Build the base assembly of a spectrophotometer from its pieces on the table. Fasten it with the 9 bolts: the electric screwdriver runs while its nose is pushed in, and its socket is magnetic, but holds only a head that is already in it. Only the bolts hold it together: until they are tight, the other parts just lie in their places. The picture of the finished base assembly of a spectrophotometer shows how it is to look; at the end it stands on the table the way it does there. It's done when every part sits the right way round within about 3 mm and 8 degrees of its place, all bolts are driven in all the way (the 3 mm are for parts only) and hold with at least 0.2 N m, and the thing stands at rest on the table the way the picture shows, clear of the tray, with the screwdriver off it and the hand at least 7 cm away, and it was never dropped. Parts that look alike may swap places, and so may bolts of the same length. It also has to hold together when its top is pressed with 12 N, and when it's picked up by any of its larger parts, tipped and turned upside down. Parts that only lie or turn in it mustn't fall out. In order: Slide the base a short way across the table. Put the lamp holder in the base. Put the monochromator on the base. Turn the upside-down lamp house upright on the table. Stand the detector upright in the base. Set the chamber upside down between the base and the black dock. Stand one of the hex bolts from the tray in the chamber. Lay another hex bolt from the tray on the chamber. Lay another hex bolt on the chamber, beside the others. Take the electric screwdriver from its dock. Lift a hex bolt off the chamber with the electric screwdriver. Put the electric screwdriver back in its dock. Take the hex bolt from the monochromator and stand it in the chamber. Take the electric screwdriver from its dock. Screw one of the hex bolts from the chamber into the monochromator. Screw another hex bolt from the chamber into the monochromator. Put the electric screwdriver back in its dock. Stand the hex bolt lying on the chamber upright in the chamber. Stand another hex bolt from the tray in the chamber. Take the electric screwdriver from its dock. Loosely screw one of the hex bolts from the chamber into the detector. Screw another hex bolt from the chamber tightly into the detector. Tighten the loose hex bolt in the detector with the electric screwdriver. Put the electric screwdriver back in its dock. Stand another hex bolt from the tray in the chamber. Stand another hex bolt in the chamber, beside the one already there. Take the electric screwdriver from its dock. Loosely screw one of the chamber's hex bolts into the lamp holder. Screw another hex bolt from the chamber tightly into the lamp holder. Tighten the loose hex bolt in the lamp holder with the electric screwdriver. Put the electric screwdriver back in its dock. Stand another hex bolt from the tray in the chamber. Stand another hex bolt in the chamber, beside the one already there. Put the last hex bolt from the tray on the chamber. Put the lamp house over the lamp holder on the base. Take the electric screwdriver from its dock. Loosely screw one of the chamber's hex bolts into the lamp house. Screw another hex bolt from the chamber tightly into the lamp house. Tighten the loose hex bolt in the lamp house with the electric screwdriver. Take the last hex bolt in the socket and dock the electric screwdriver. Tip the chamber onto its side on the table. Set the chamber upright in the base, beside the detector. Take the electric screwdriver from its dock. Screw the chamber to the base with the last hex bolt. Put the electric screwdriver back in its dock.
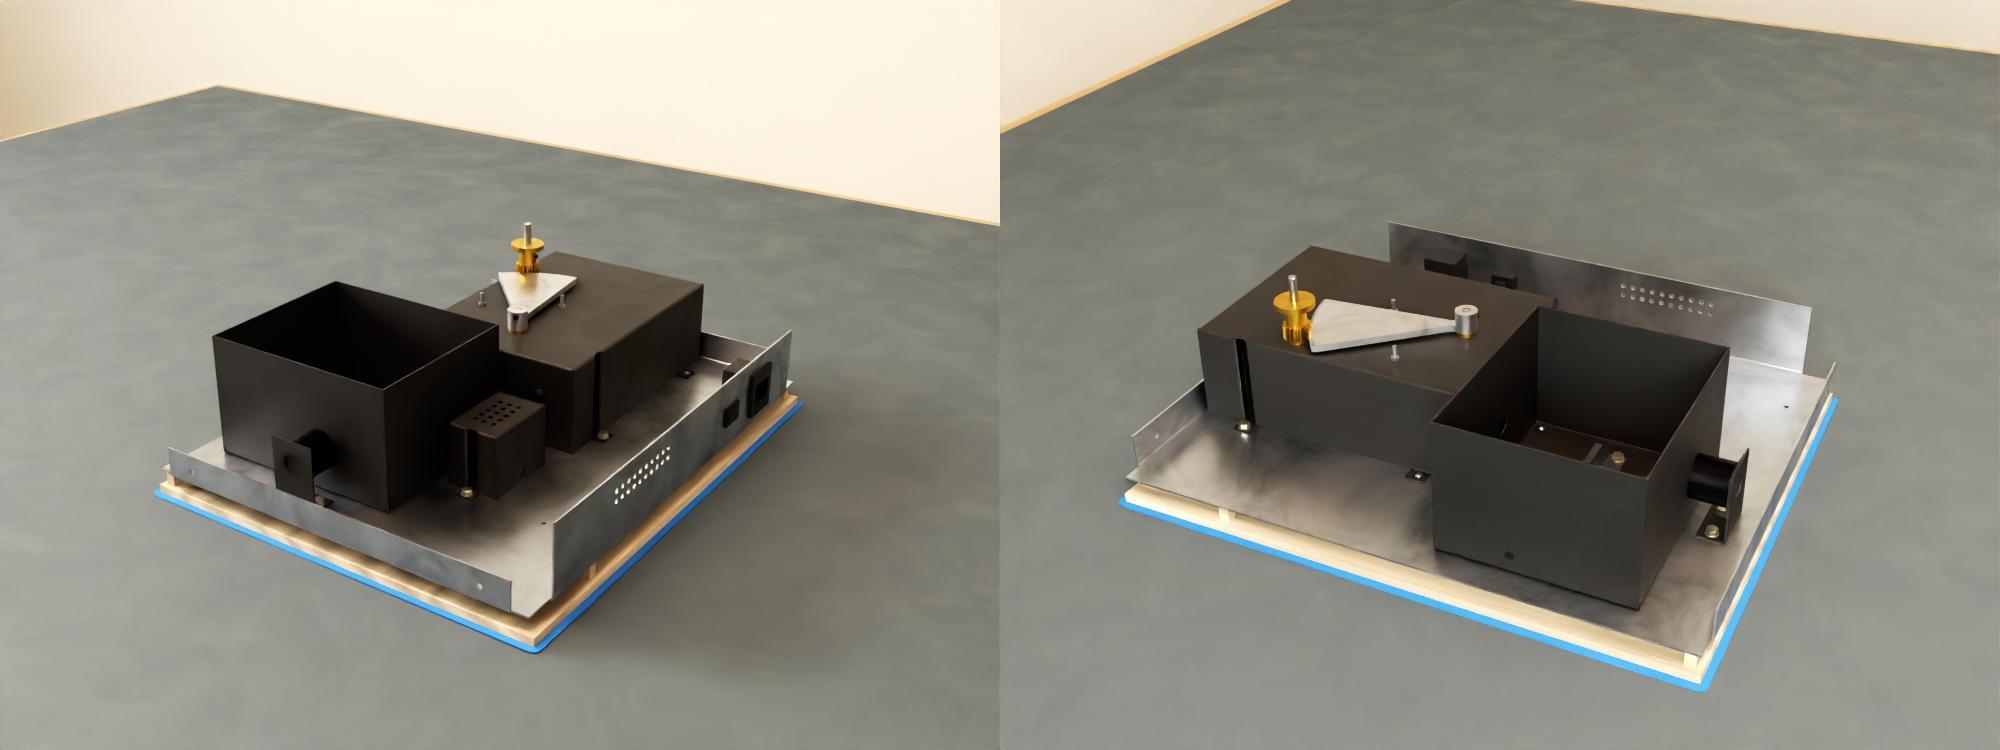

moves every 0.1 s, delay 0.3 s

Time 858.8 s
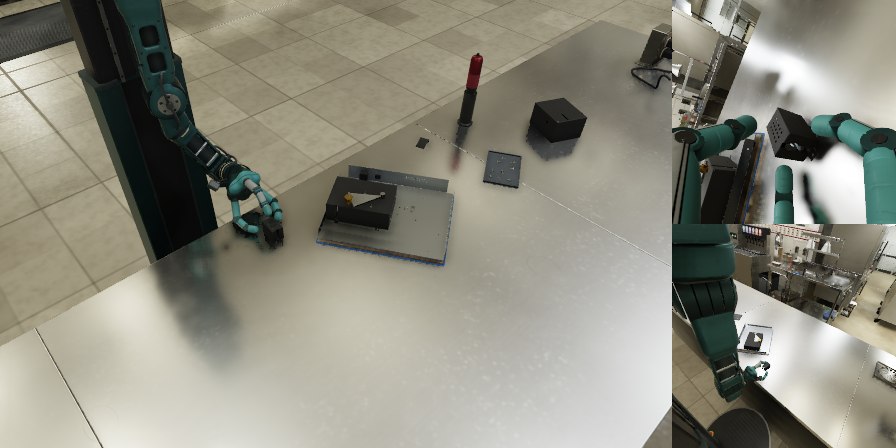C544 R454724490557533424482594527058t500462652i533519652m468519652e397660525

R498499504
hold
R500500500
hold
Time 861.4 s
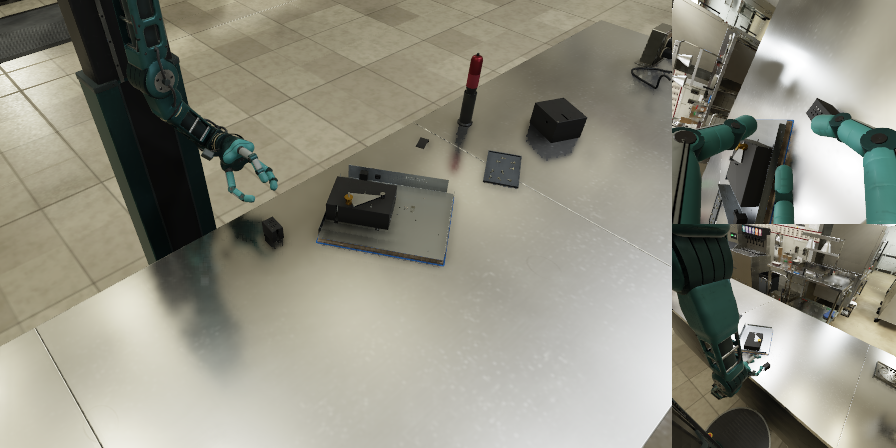C544 R455707501564533430479594526058t500462652i533519652m468519652e397645524

R502500507500497500500 B494500554
R503500507500497500500 B494500559
R502500507500497500500 B494500564
R502500506 B493500568
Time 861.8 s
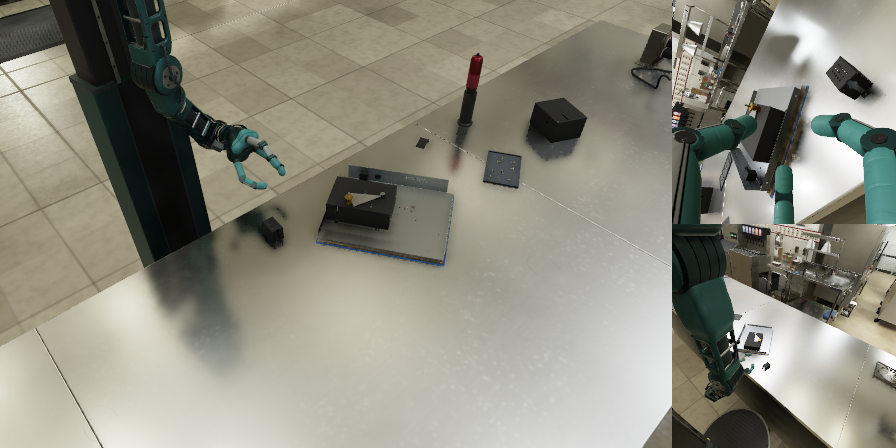C544 R460707516575533443475594521058t500462652i533519652m468519652e398646528

R501500506500498500500 B493499572
R501500505500498500500 B492499576
R500500505500498500500 B492499579
R500500504 B492499581
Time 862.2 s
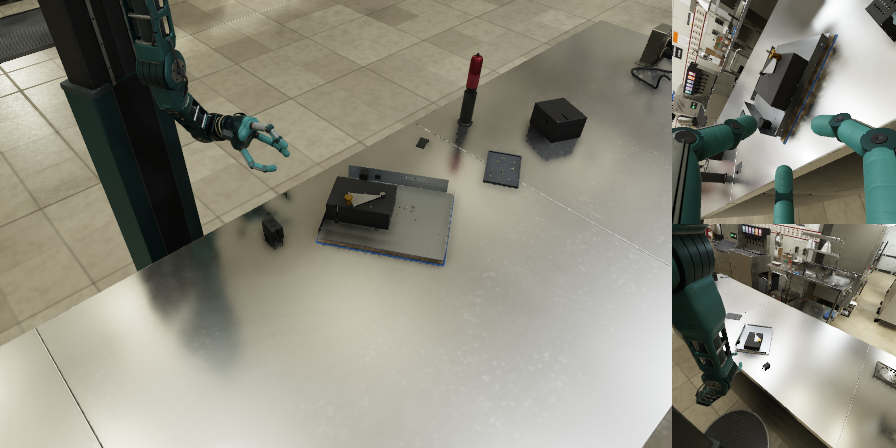C544 R463707536587533462471594515058t500462652i533519652m468519652e400646533

R500500503500499500500 B492499583
R500500502500499500500 B491499584
R499500502500499500500 B491499585
R499500502500499500500 B491499585
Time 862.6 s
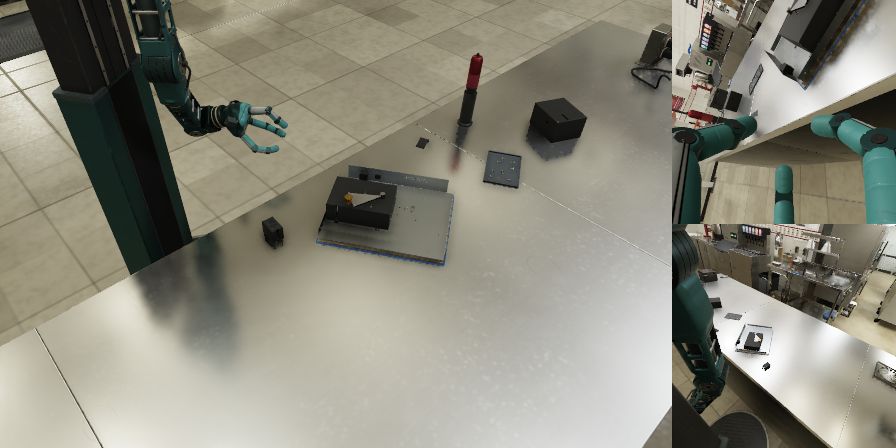C544 R459707559593533486468594506058t500462652i533519652m468519652e399646539

B491499585
B492499584
R500500499 B492499583
R501500498 B492499581
